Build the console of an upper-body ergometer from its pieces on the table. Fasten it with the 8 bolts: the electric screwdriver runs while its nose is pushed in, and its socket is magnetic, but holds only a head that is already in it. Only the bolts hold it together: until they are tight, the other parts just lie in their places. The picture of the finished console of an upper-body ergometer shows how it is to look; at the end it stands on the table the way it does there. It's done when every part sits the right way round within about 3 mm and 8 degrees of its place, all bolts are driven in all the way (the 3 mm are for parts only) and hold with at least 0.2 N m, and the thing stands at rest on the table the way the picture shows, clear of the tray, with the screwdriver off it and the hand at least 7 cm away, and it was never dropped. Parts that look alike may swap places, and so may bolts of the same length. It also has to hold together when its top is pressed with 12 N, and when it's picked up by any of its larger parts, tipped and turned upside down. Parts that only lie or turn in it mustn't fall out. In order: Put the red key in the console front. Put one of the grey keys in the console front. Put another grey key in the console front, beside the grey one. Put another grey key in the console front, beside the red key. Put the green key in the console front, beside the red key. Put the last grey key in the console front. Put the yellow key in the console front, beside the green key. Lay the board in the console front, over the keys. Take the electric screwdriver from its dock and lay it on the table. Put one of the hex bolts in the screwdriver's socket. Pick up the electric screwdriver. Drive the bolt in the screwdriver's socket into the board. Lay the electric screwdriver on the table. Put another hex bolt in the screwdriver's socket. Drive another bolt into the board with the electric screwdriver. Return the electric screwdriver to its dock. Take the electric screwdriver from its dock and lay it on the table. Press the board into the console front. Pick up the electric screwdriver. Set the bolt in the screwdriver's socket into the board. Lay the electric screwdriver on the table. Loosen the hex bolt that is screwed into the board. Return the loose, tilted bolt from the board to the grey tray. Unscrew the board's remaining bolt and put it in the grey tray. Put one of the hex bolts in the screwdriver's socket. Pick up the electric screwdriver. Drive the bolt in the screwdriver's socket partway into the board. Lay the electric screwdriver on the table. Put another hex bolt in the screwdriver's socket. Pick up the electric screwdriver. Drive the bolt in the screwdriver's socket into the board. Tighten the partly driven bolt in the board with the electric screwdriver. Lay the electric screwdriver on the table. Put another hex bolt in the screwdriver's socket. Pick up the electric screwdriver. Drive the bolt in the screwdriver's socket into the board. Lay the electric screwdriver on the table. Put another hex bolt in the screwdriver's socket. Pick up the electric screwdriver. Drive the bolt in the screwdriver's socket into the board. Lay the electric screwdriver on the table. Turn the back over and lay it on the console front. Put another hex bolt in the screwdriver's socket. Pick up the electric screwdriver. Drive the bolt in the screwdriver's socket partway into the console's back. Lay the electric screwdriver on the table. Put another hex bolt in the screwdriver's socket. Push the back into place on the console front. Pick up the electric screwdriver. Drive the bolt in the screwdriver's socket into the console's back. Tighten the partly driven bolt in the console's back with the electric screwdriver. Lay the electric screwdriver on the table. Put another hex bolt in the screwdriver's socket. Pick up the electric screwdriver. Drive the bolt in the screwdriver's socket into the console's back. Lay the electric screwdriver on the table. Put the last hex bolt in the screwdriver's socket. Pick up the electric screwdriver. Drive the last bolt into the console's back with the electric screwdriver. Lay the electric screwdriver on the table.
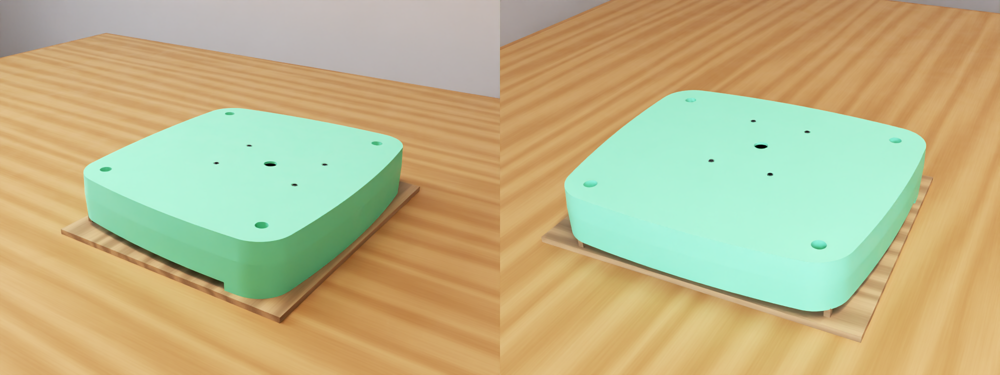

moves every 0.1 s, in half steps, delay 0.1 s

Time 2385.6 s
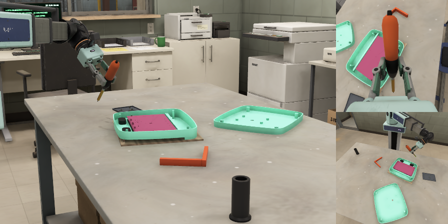C513 R450570660559564451429513431030e407530665

R582494425448476454500
R582494425448474454500
R584492424450474453500
R573500435456478459500
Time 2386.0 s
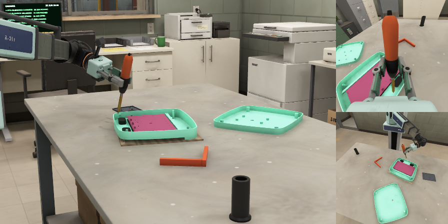C513 R465568647580529447443508418030e409546655

R556516450465482471500
R533530470478488481500
R518540485
R507534495
